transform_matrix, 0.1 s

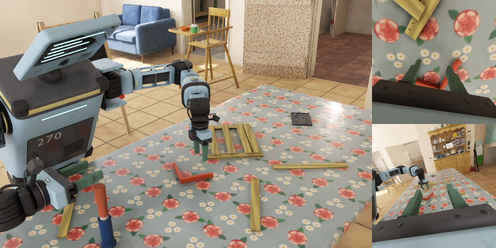R 591 -151 329, 0 100 0, 100 0 0, 58. L 429 412 69, 1 0 -100, 94 -33 1, 58. Base. Camera 1319 -511 810, -66 62 -43, 70 71 -4
right matrix: 0.000 1.000 0.001 0.591 0.002 -0.001 1.000 -0.151 1.000 0.000 -0.002 0.329; gripper: 0.058
left matrix: 0.329 0.944 0.007 0.429 0.944 -0.329 -0.003 0.412 -0.001 0.007 -1.000 0.069; gripper: 0.058
base: 0.000 0.000 0.000

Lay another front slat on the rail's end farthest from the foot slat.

right matrix: -0.002 1.000 0.001 0.592 0.002 -0.001 1.000 -0.151 1.000 0.002 -0.002 0.329
left matrix: 0.522 0.853 0.006 0.418 0.853 -0.522 -0.005 0.361 -0.001 0.008 -1.000 0.067
